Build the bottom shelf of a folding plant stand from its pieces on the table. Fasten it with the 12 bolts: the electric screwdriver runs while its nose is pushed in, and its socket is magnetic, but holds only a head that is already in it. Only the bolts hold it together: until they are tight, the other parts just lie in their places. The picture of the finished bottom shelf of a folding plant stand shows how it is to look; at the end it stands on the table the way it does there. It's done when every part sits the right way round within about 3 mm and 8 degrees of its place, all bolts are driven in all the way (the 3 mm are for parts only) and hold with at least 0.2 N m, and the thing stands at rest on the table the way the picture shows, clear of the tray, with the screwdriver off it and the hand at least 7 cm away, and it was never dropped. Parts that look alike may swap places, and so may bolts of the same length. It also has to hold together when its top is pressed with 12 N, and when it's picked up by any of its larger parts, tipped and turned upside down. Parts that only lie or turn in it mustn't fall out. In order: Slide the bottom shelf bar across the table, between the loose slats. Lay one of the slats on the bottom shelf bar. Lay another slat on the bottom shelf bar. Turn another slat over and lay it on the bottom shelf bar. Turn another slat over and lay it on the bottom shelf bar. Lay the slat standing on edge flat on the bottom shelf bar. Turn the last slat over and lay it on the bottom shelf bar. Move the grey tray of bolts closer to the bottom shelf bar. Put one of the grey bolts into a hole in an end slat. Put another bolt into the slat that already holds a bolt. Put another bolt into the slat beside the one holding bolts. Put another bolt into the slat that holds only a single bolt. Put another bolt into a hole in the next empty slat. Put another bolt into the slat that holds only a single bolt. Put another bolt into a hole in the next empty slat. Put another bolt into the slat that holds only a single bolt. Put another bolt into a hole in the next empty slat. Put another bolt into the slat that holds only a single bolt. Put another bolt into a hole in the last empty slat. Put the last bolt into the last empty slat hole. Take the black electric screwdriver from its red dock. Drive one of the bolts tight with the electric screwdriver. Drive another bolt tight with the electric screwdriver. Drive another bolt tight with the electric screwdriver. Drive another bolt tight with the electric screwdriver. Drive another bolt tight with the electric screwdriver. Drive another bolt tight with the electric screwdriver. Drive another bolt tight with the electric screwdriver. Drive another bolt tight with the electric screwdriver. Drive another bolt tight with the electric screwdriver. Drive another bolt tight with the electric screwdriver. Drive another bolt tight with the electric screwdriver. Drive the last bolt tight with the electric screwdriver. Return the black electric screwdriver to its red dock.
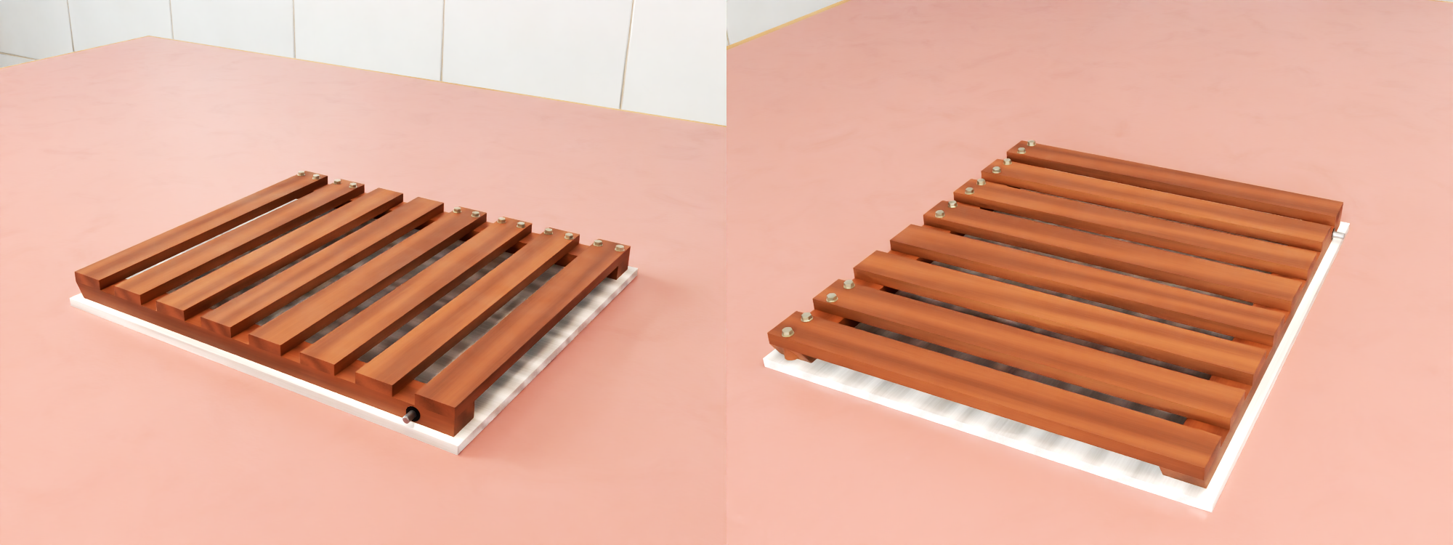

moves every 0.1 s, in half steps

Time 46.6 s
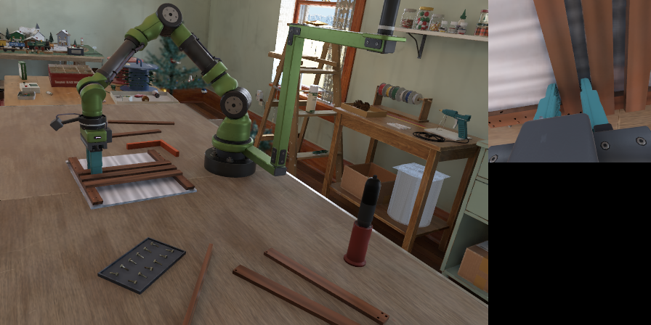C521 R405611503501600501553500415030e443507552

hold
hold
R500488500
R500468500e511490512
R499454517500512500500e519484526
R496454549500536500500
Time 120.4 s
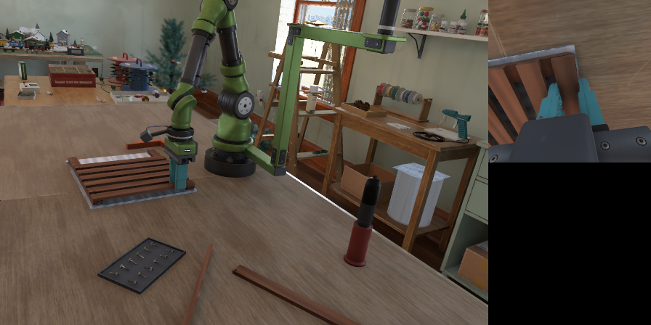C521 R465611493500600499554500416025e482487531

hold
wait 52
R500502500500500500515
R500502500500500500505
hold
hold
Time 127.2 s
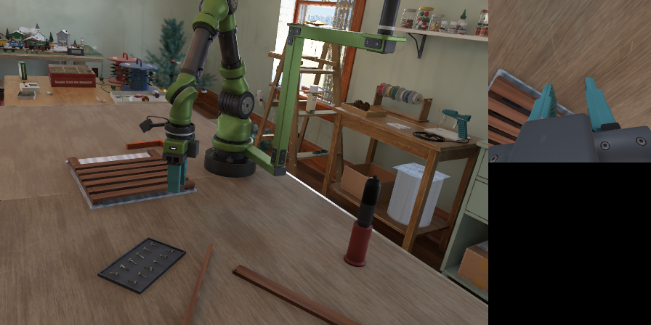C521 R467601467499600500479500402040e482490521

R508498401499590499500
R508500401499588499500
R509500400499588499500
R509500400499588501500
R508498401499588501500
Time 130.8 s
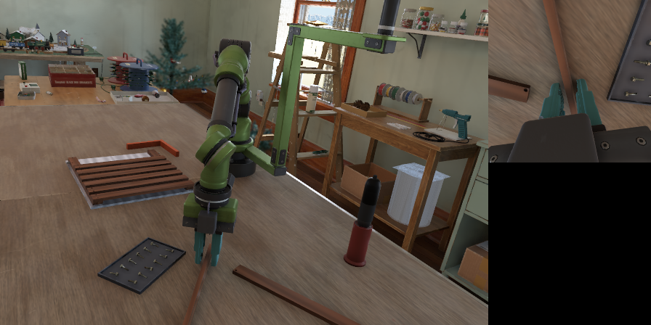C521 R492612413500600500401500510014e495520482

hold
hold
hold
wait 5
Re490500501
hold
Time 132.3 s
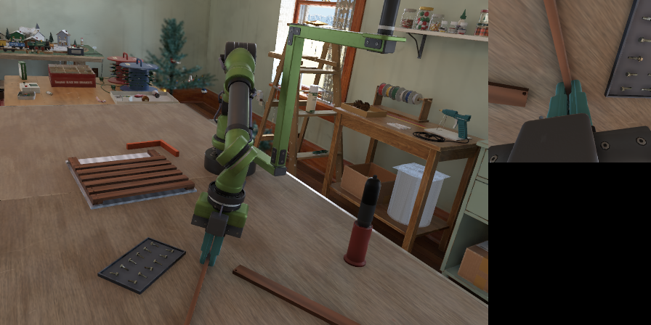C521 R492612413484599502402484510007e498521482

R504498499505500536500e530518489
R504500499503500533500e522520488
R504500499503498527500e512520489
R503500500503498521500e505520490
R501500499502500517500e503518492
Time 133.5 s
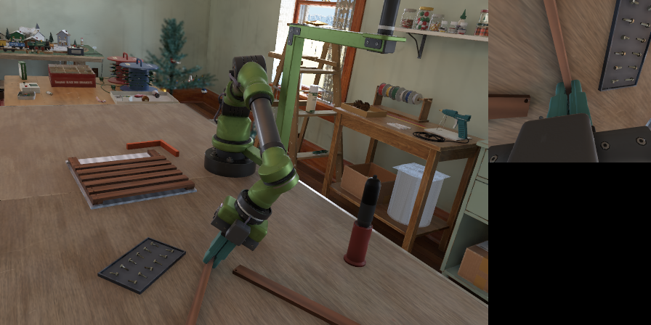C521 R493612413453588505412453509007e504528478

hold
hold
R500500500500500500522
R501500499500500494500e482498501
R503500500498500486500
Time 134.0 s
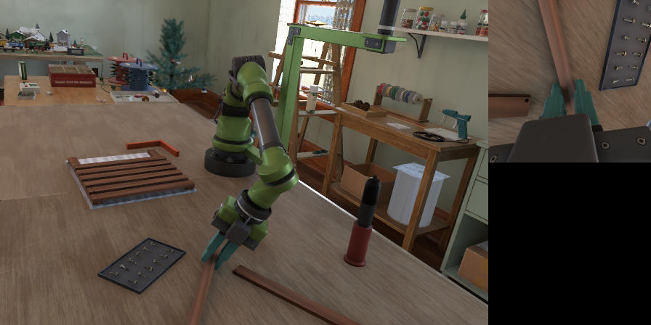C521 R493612413453588505412453509017e503528478

R503500500497500479500
R504502499497500470500
R507504499496500466500
R507502499495500464500
R507500499496500466500
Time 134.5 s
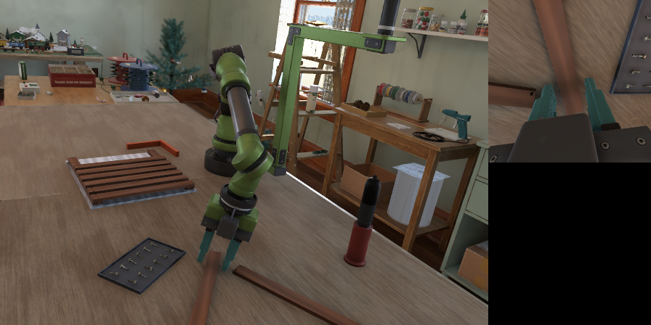C521 R495613412480598502403480510040e491524480

R504500499497500470500
R504500499498500477500
R503502500498500483500
R503500500498500489500
R500500500
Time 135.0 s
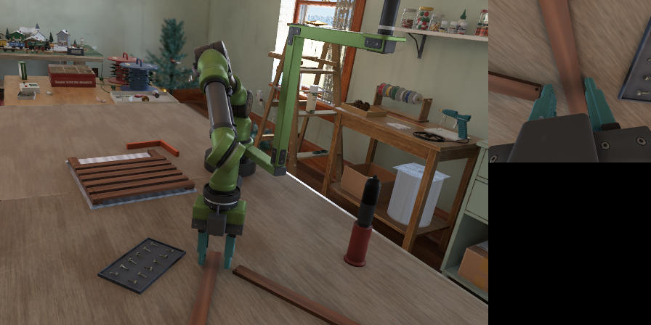C521 R496613412500600500400500510040e483524482

hold
hold
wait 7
R499502501
R496506501500498500500
R494508500
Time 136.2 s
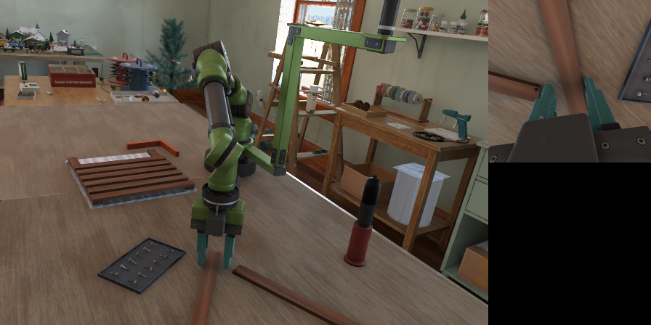C521 R495613412500600500400500509040e482524482

R496508501500498500500
R499508501
R499506501
R500504500
R500502500500500500460
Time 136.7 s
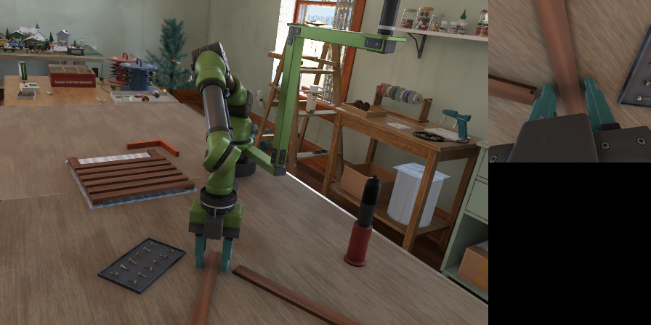C521 R495615413500600500400500509040e482525482

hold
hold
hold
hold
hold
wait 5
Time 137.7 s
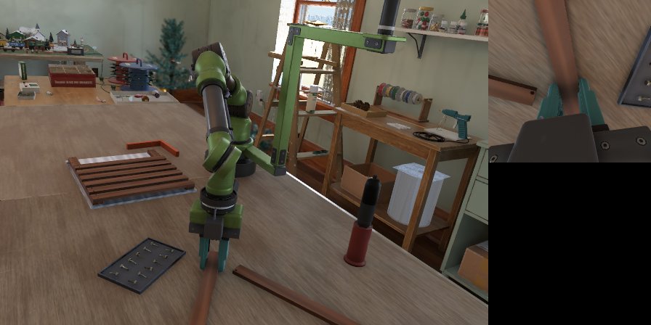C521 R495615413500600500400500509025e482525482

Re523494498
hold
hold
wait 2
R500486500
R499464501
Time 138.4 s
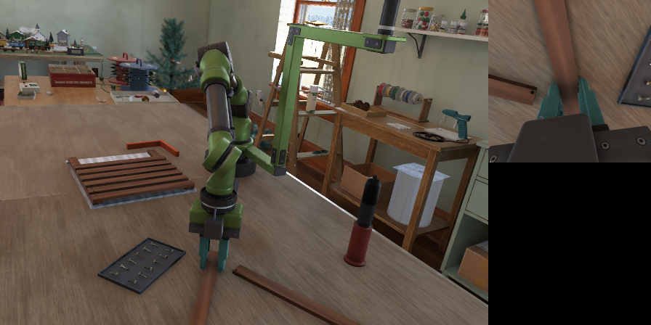C521 R495614413500600500400500508025e484523482

R487446515500502500500
R466442537500508500500
R448456556500514500500
R437478571503516500500
R431494579503516500500
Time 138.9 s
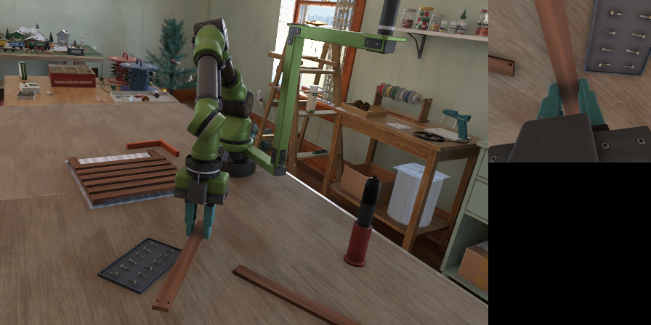C521 R484602424500600500401500517025e480510493

R430498580500518500500
R431498582500518500500
R431496582501518501500
R430498580501518501500
R430500580500518500500
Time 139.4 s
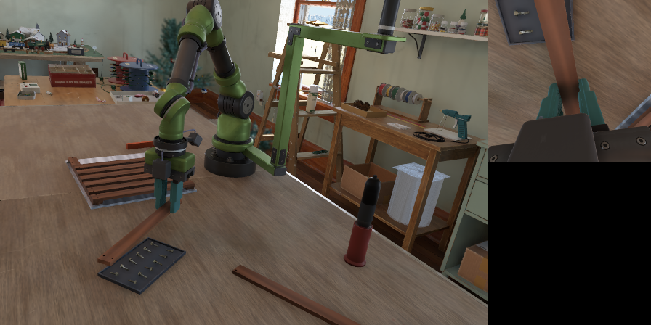C521 R465602445500600500406500533025e474500508

R432500583500518500500
R435498583501518499500
R435498583501518499500
R435500583501516501500
R436500585501516501500
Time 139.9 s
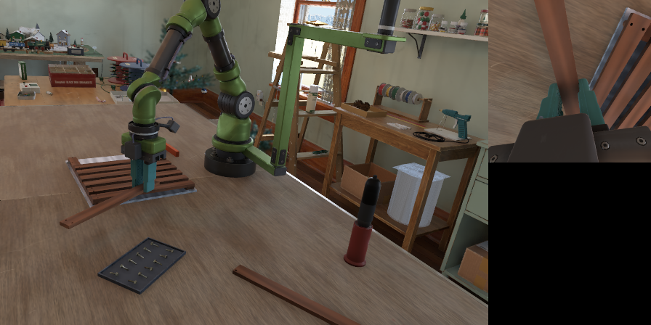C521 R446602468500600500413500549025e471494521

R438500586500518500500
R441500586500518500500
R446498589501518501500
R453498594501518501500
R463498599500520500500
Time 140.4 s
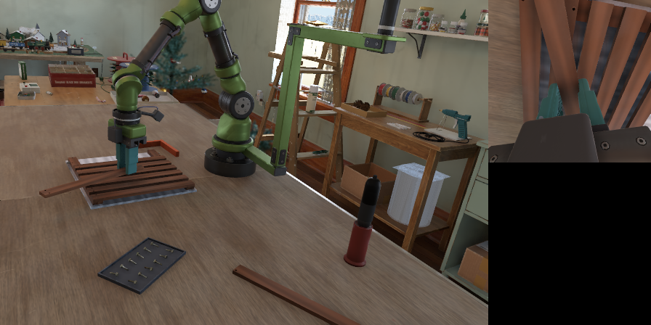C521 R430601492500600500422500563025e471491532

R474496602500520500500
R486496604500518500500
R499496603500518500500
R509498605503520500500
R516498604503518500500
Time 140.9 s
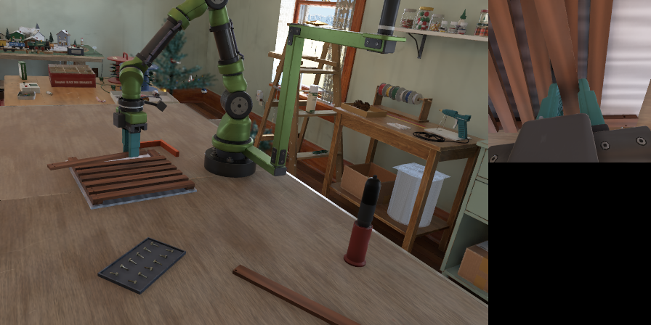C521 R427601520500600500435500576025e477487542

R523498603500518500500
R524506595500516500500
R520518582501514499500
R514530557501510499500
R506538527
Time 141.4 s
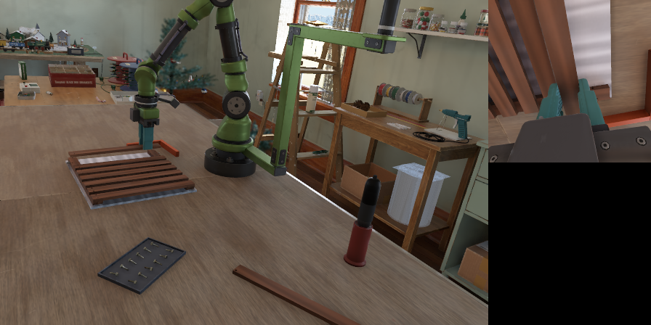C521 R432604543500600500446500584025e480486547

R501532507
hold
R500502500
hold
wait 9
R500502500
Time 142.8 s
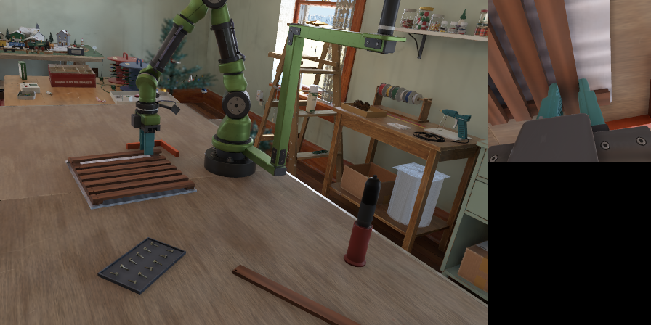C521 R432608544500600500446500584025e477487547

R500504500500502500500
R500506500
R500508500
R500506500
R500504500
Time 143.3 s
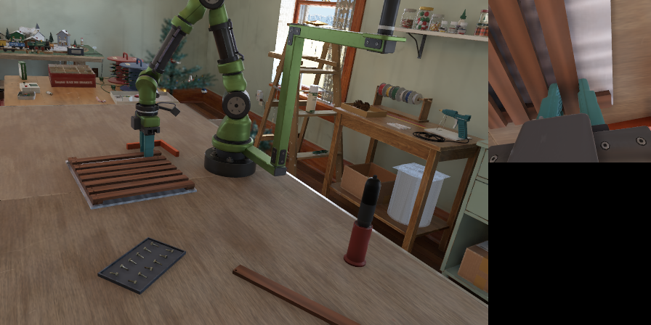C521 R432610544500600500447500585025e475488547

R500504500
R501506499
hold
R501504499500502500500
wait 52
R500504500500502500515
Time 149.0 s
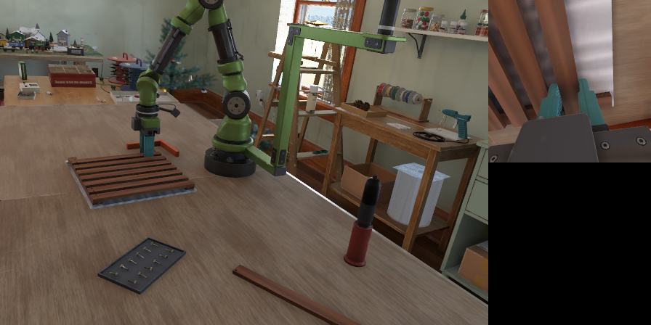C521 R432611544500600500447500585025e474488547

R500504500500502500505
hold
R500502500
hold
R501500499500500500500
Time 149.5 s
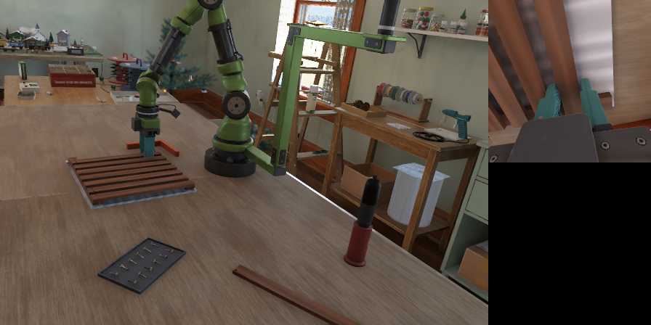C521 R432611544500600500447500585030e474488547

hold
hold
R500494500
R499474499
R498456491500496500500
R492454464500488500500
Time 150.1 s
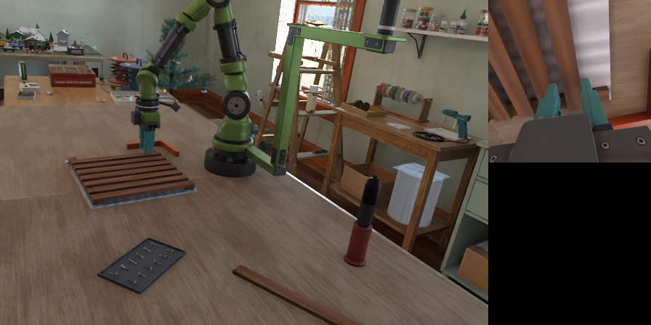C521 R432606543500600500446500584030e479486547

R485464436500478500510
R483480416500472500500
R481494404500470500500
R481500401500468500500
R484500402499466499500
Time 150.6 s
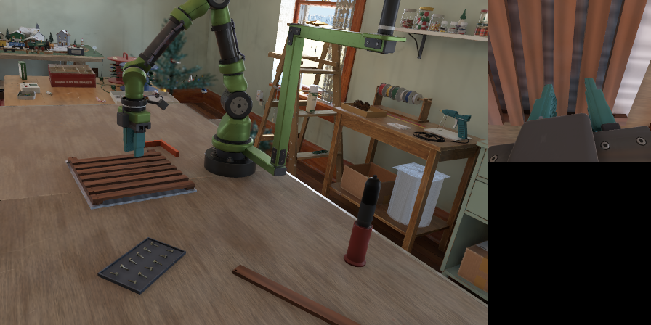C521 R428601518500600501424499566040e477487542

R492498402499466499500
R501498400500466500500
R512498400499464501500
R525500402499464501500
R534500407500464500500
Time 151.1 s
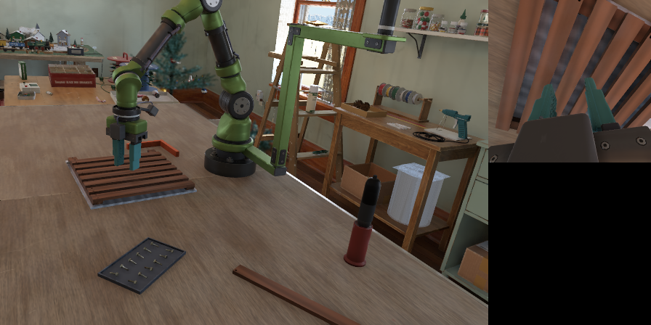C521 R431601491500600501407499537040e471490534

R543498410500464500500
R552498415497466500500
R559500419499468499500
R562500422500468500500
R566502427500468500500
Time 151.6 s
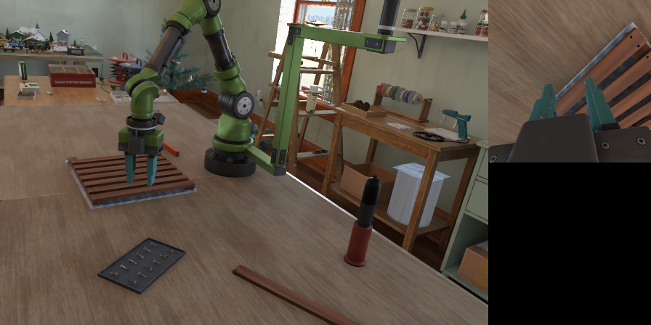C521 R447600469500600501400500506040e471493524

R567500428499466501500
R567498428499466499500
R569498427499468499500
R569500427500468500500
R571500427500468500500
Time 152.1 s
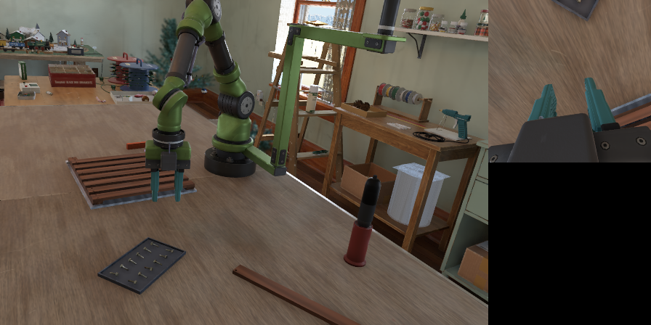C521 R466600450500600501403500475040e473497514

R570500428500468500500
R571498430499468499500
R571498430497468500500
R573498431499468501500
R576498431500468500500
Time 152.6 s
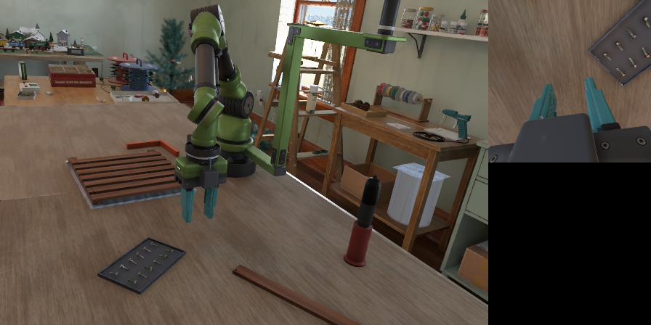C521 R486600431499600500415500447040e477504500

R574500433499468499500
R573500431499466499500
R573502431500468500500
R570502434500470500500
R562504441499472501500
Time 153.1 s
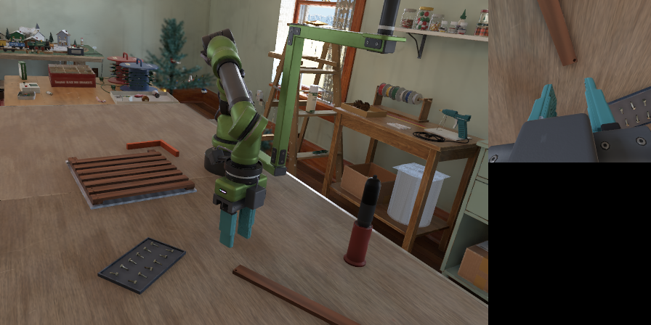C521 R506600413500600501435500424040e486517486

R552508450497476500500
R536516468499484499500
R521520481500492500500
R509514492
hold
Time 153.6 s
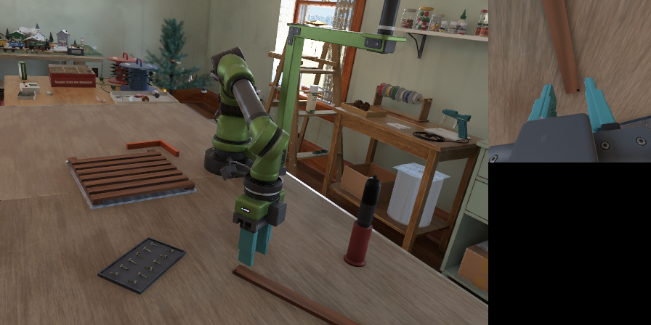C521 R513604407500600500443500418040e493526479

R499500499499500499500
hold
hold
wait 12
R496502504
R491506508
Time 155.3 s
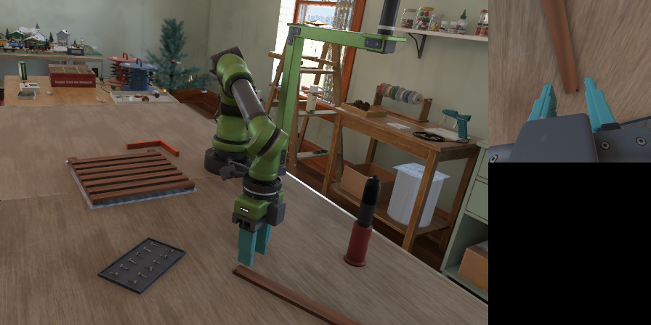C521 R513604407500600500443500418040e492526479

R485508511500498500500
R484510512
R484516512
R487522509
R493528507
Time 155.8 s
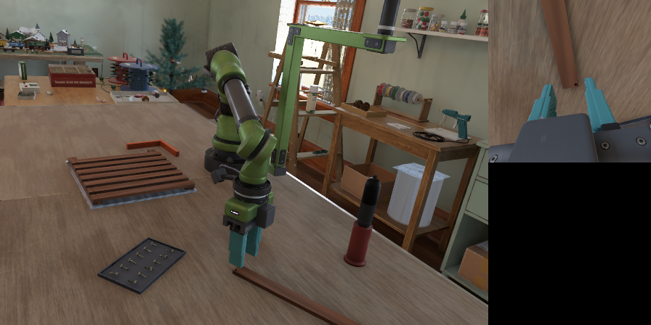C521 R509607410500600500444500417040e489524481

R496530504
R499528501
R500526500
R500520500
R500510500500500500495
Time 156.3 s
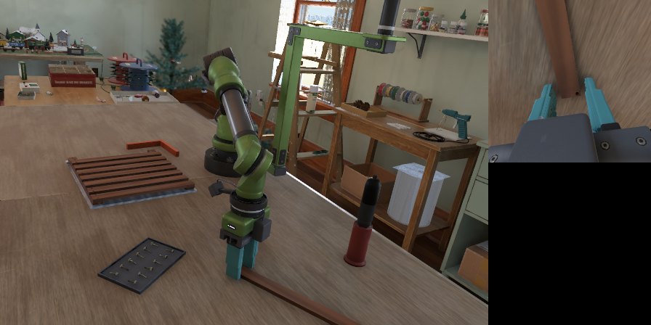C521 R508615410500600500444500417040e488527479

R500504500
hold
R500500500500500500495
hold
R500498500500500500495
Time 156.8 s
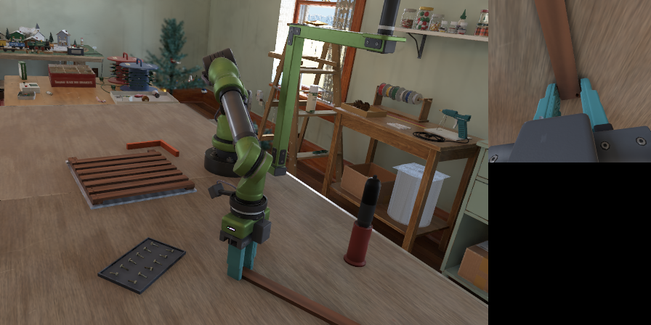C521 R508615410500600500444500417030e488527479

hold
R500500500500500500495
hold
hold
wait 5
Re523490501
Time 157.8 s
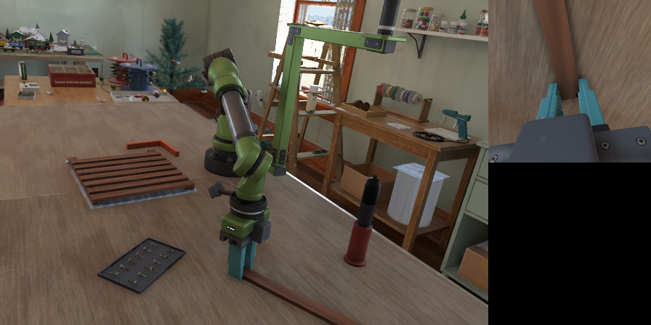C521 R508615410500600500444500417025e488527479

hold
hold
hold
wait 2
R500492500
R500472500
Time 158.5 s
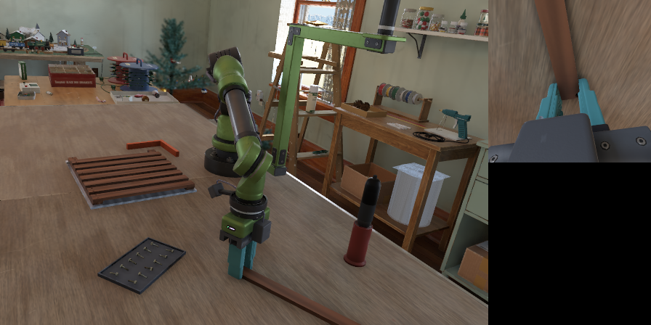C521 R508615411500600500444500417025e491526479

R499448501501498501500
R493426504501494504500
R480418510505490509500
R462418518511484515500
R451424526513478520500
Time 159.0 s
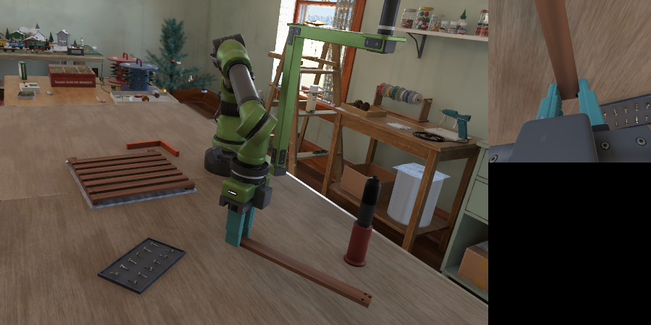C521 R504596413493600504451500413025e493518484

R443428527513476523500
R442430528513476526500
R441430530513476529500
R441430530511476533500e505472523
R441430530511478536500
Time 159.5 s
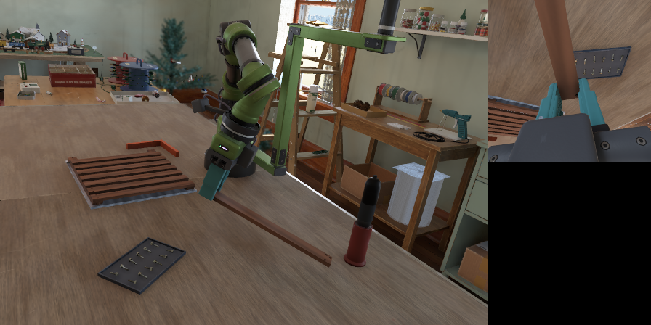C521 R488576420467594509472500404025e495510490

R439432531511478539500e500470530
R438434532509478540500
R435436532509480543500e501466537
R435438532508480547500
R432440535506482551500e502468541
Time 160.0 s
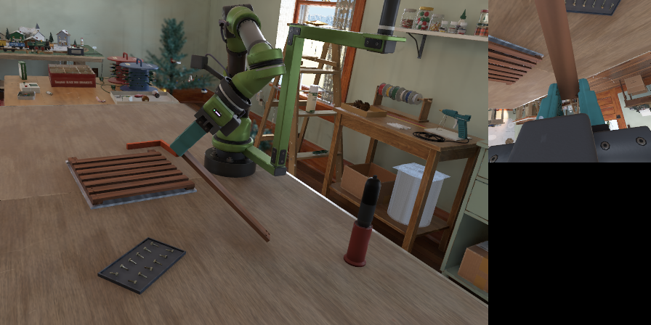C521 R471558429432573506492500400025e496501500

R427446536503482557500
R425454536501482561500e498474540
R425462536500482565500
R423470537500486568500
R425478536495488569500
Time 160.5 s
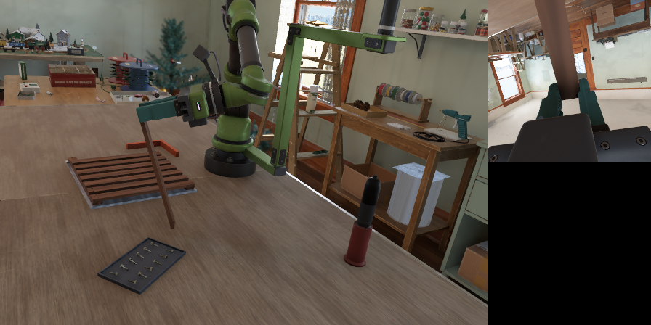C521 R450547438403522492508500400025e496494509

R428488533492488569500
R432496532494488568500e491526460
R445510528493488561500
R469532523495492542500
R491546514497496524500
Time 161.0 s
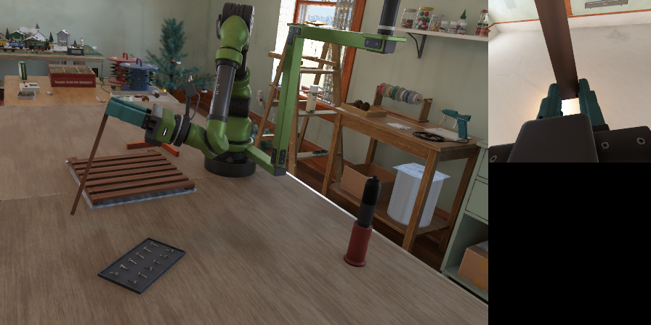C521 R434548446407467482519500402025e495502498

R501546507498498510500
R511538503500500497500
R522524504502502482500
R537520505507500466500
R551526508509500451500
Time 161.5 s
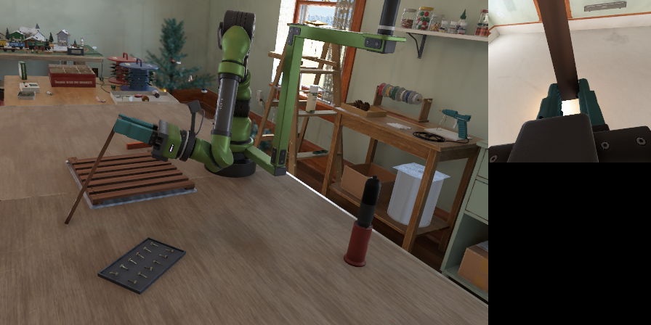C521 R437556448406470482519500402025e496504496

R560530510510500442500
R563532510510500440500
R563538510510500440500
R563542510511500438500
R562544509510500437500
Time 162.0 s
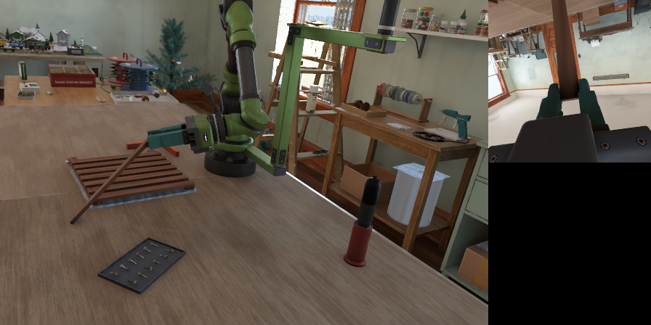C521 R455567451406529482519500402026e494493512

R559548509510500437500
R558552510511500438500
R555558510511500438500
R552562510511500438500
R548566511510500440500
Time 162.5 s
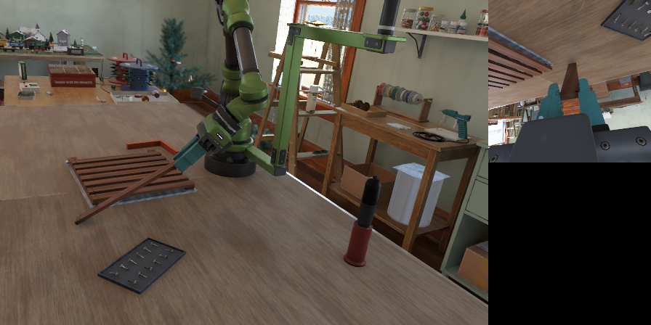C521 R471581454437577488520501402026e490490520

R543570509510502440500
R538572509510502442500
R532574506508500447500
R527576506508500452500
R520574504506500459500
